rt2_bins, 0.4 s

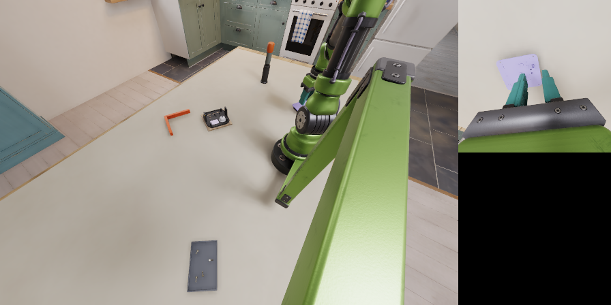R 67 -296 846, 2 -6 -100, 55 84 -4, 30. Camera 21 439 1297, 33 -49 -81, -83 -56 0

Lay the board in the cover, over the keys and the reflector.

0 127 127 126 128 128 128 172
